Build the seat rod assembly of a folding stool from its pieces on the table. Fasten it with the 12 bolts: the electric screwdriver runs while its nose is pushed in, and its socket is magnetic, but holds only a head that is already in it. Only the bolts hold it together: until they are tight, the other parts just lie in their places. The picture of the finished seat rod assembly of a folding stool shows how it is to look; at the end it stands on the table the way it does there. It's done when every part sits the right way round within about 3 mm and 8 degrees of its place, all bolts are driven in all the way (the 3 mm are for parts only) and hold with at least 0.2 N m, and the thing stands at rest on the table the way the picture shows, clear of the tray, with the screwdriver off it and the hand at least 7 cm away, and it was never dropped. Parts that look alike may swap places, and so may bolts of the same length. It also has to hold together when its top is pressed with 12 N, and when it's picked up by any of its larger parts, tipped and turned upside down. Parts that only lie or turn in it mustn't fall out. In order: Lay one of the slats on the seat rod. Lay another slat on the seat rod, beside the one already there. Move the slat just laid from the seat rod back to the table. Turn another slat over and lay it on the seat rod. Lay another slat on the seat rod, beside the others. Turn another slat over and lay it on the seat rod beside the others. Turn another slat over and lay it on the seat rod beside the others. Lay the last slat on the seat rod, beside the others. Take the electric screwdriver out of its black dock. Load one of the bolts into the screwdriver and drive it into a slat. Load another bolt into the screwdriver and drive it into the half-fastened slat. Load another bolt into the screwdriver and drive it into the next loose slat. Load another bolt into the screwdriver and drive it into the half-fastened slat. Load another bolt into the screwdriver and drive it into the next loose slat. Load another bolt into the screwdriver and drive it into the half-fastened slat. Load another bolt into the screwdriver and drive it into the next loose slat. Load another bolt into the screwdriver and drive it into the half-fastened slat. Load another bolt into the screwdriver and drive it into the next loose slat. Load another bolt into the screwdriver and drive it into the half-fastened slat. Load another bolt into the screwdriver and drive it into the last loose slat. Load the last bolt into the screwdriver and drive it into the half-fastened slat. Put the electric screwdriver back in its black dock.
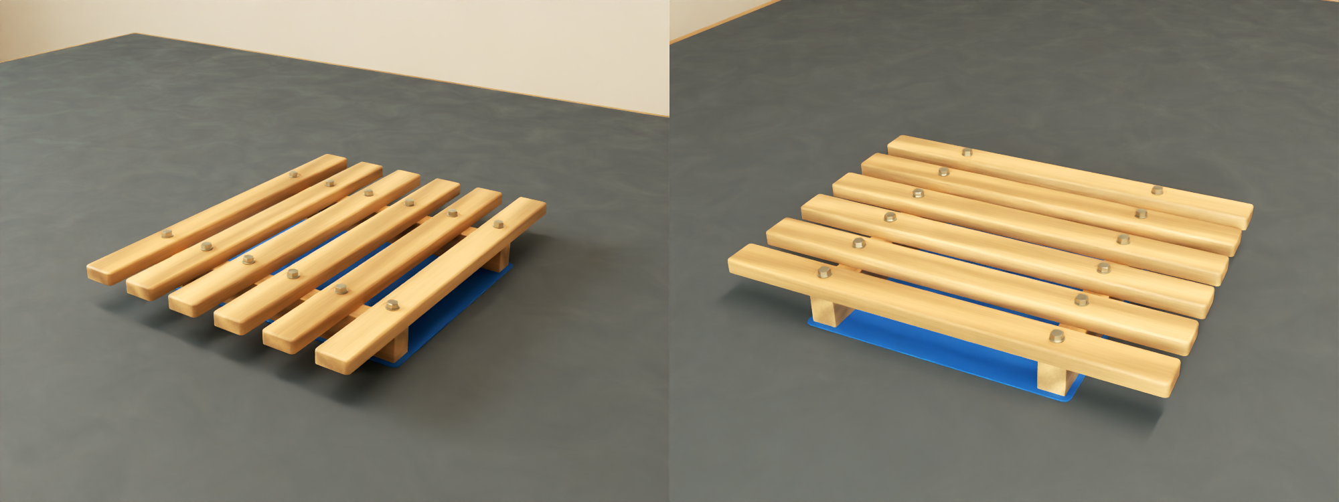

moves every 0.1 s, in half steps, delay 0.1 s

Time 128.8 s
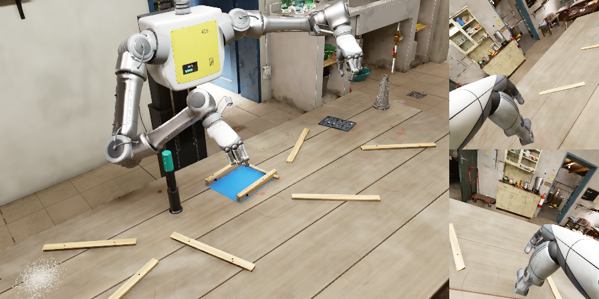C530 R502665517535594502540488409023t515524622i517578623m507547579r489544571e402666548 L604630596499600499473500596021t515475622i517424624m506453580r489456571e599608704

R562536526504524491500 L478570431498512499500
R562536526504524491500 L479570429496512500500
R562538526503524488500 L477574428496512500500
R559538526503524488500 L476574427498512499500
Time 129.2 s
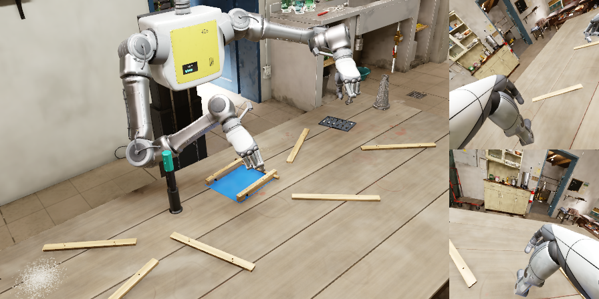C530 R518674522543590498520489403024t515523622i517579623m507547580r489544571e417674557 L599648578499600498484501599021t515476622i517424623m506453580r489456571e598621690

R558540528504524491500e559516541 L474574429498512499500
R560538529504524491500 L475574432497510498500
R561536527503522488500e552498519 L477574433497510498500
R559536526503522488500e545484496 L478574431497512498500
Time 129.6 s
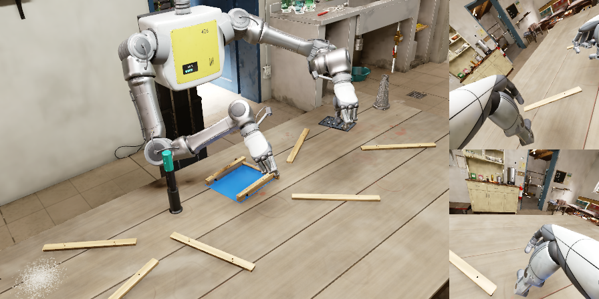C530 R532683528549587492501491400024t515523622i517579623m507547580r489544571e430678567 L593665561499600498493502600021t515476622i517424623m506453580r489456571e594632675

R557538522505522489500e546478487 L479574429497512498500
R555542521504522491500e550478492 L479574429498510499500
R547544519503518492500 L481576430497510501500
R531544515503512495500e531498518 L482576431496510500500
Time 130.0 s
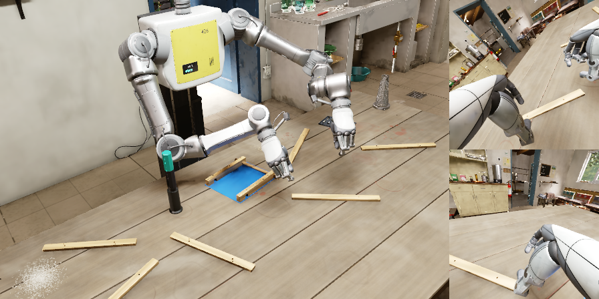C530 R546692533553583486483494402024t515523622i517579623m507547580r489544571e440675566 L588681545500600497502503600021t515476622i517424623m506453580r489456571e587639661

R515544510502508497500 L485572443497510498500
R505540503 L487566465
R499536502 L492560483498502499500
R496528502 L498550496
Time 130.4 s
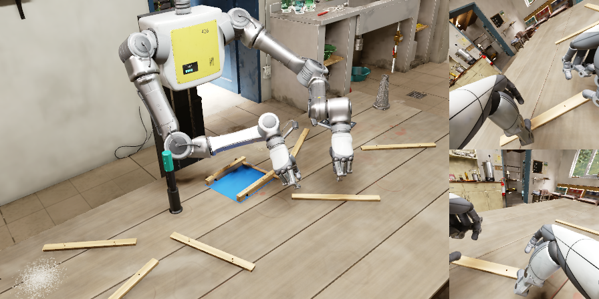C530 R551702535554582483476496403024t515523622i517579623m507547580r489544571e444675570 L585697532499600497510504599021t515476622i517424623m506453580r489456571e579644648

R496518502 L499536502
R497508501 L501518503
hold
hold
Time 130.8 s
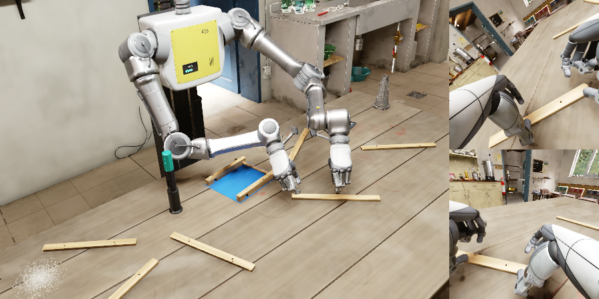C530 R551706535555582483476496403024t515523622i517579623m507547580r489544571e444676571 L584705531499600496510504599021t515476622i517424623m506453580r489456571e576647647

hold
hold
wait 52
R499506502 L497506501
R498518503 L498520499503500499500
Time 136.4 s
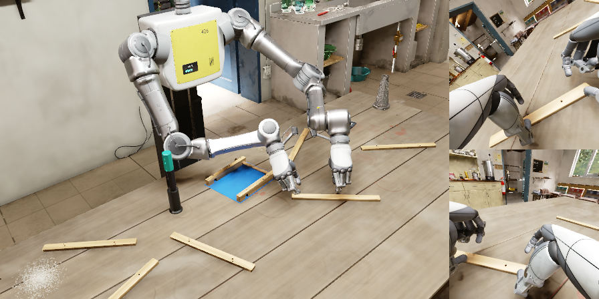C530 R551707535555582483476496403024t515523622i517579623m507547580r489544571e444676571 L585705531500600496510504599021t515476622i517424623m506453580r489456571e576647647

R496528502e498500499 L498534499
R497532501 L498540499503500499500
R498528499 L497538501503500499500
R499520502 L497524501
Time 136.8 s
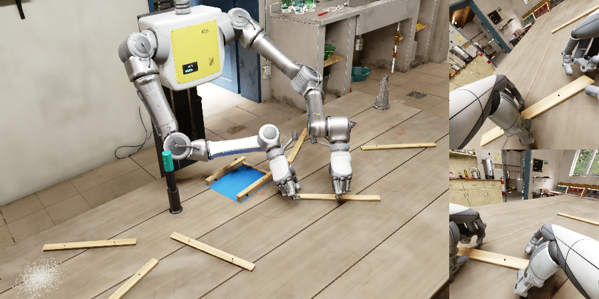C530 R551713535555582483476496403024t515523622i517579623m507547580r489544571e443677572 L585713531499600498510502599021t515476622i517424623m506453580r489456571e574649645

R496512502 L499514502
R498508503 L499510502
R499504502
R497502501 L496502502
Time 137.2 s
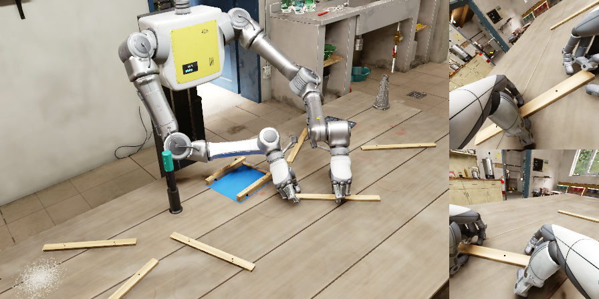C530 R551716535555582483476496403023t515523621i517579623m507547580r489544571e443677573 L585716531500600498510502599021t515476622i517424623m506453580r489456571e572650644

Rt500499501 Lt500500501
Rt500501501i500498500 L497502501
Rt501504501i501495500
hold
Rt501504500i501495500
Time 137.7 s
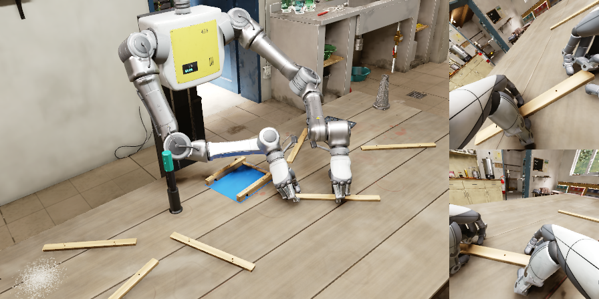C530 R551716535555582483477496403020t516525622i517575623m507547580r489544571e443677573 L585716531500600498510502599021t515475622i517424623m506453580r489456571e572650644

Rt500504500i500496500
Rt501504500i500496500
Rt500504500i500495500
Rt501504500 Lt500500502
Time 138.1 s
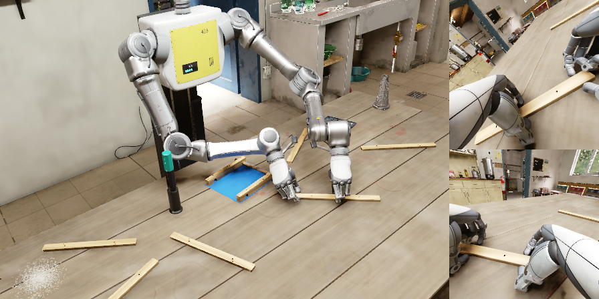C530 R551716535555582483476496403013t516529622i518571623m507547580r489544571e443677573 L585716531500600499510501599021t515475622i517424623m506453580r489456571e572650643

Rt501504500i501495500
Rt500500501i500499500
Rt500504499i501494497m500500498r500500499
Rt501509497i502490495m500500496r500500497
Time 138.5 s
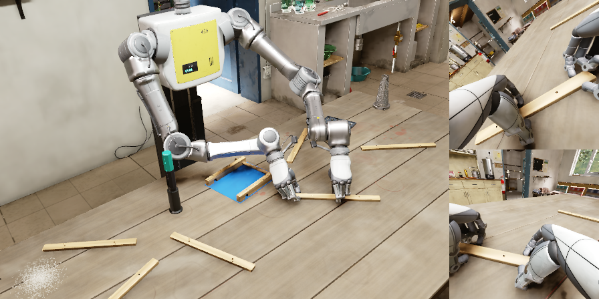C530 R551716535555582483476496403011t516531622i518569624m507547580r489544571e443677573 L585716531500600499510501599021t515475622i517424623m506453580r489456571e572650643

Rt501513496i502487494
Rt501512496m500500497r500500497
Rt501513497m500500497r500500497 Lt500499501
Rt501513497m500500497r500500497
Rt501513497m500500497r500500497
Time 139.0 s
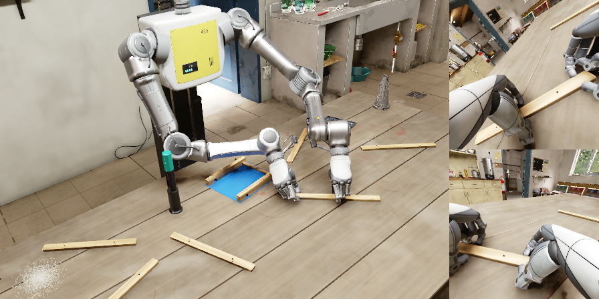C530 R551716535555582483476496403009t517532621i518567623m507547575r489544567e443677573 L585716531500600499510501599021t515475622i517424623m506453580r489456571e572650643

Rt501513496m500500497r500501497
Rt501513496m500500497r500501497
Rt501513496m500500497r500501497
Rt501513496m500501497
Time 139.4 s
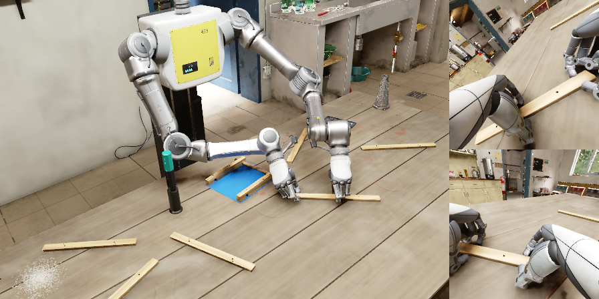C530 R551716535555582483476496403009t517532622i518567623m507547572r489544564e443677573 L585716531500600499510501599021t515475622i517424623m506453580r489456571e572650643

Rt501513496r500501498
Rt501513496m500501498
Rt501513497m500501499r500501499
Rt501513497
Rt501513496 Lt500499500
R498498499t501513496
R498496499t501513496i502489496
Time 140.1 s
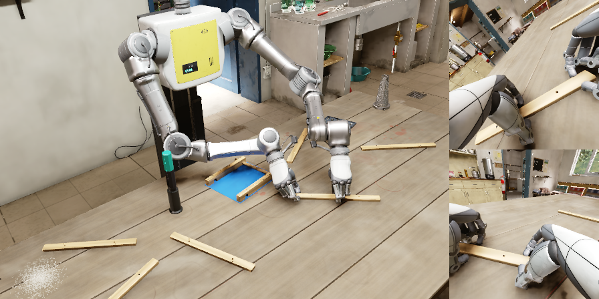C530 R551716535555582483476496403010t517532622i518567623m507549568r489546560e443677573 L585716531500600499510501599021t515475622i517424623m506453580r489456571e572650643

R500494500t501513496
R500492500t501513496 Lt500500501
Rt501512496i502488495
Rt501512496
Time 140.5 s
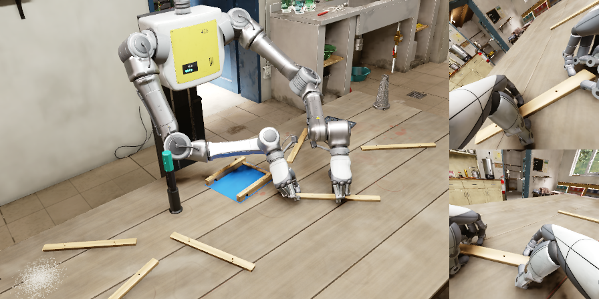C530 R551715535555582483476496403009t517532622i518567623m507549568r489546560e443677573 L585716531500600499510501599021t515475622i517424623m506453580r489456571e572650644

Rt501512496 Lt500498500i500501500
Rt501512496 Lt501495500i501505500
Rt501512496
Rt501512496 Li501505500
R497496501t501512496 Lt500496500i500504500
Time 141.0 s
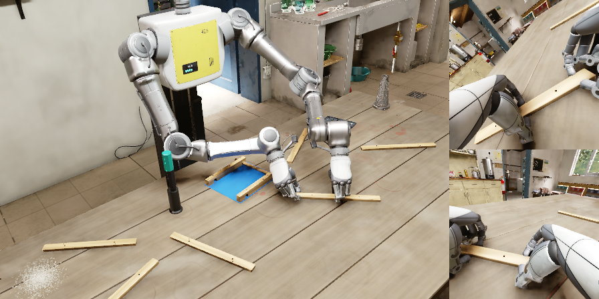C530 R551715535555582483476496403009t517532622i518567623m507549568r489546560e443677573 L585716531500600499510501599016t516472622i518427623m506453580r489456571e572650644

Rt501512496 Lt501496501i500504501
Rt501512496 Li500504501
Rt501512496 Lt500496500i500505500
Rt501512496 Lt500498500i500503499
Rt501512496 Lt500493498i501507497m500500498r500500498
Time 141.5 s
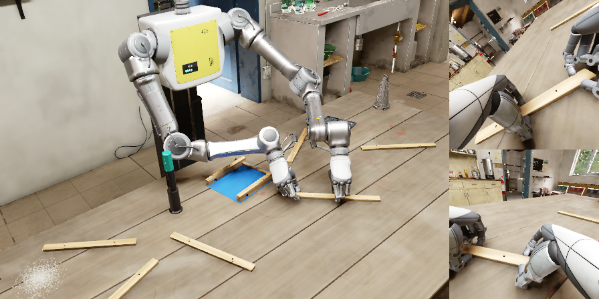C530 R551715535555582483476496403009t517532622i518567623m507549568r489546560e443677573 L585716531500600498510502599011t516469622i518431624m507453580r489456571e572650644

Rt501513496 Lt501488496i502512494m500500496r500500497
Rt501513496 Lt501487496i503513494r500500497
Rt501513496 Lt501487497i502513495m500500497r500500497
Rt501512496 Lt501487497m500500497r500500497
Rt501512496 Lt501488497m500500497r500500497
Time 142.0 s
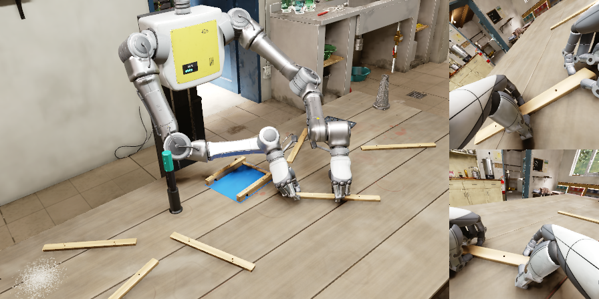C530 R551715535555582483476496403009t517532622i518567623m507549568r489546560e443677573 L585717531500600498510502599009t517467621i519432623m507453576r489456568e572650644

Rt501513496 Lt501488497m500500497r500499497
Rt501513496 Lt501488497m500500497r500499497
Rt501513496 Lt501488497m500500497r500499497
Rt501513496 Lt501487497m500500497r500499497
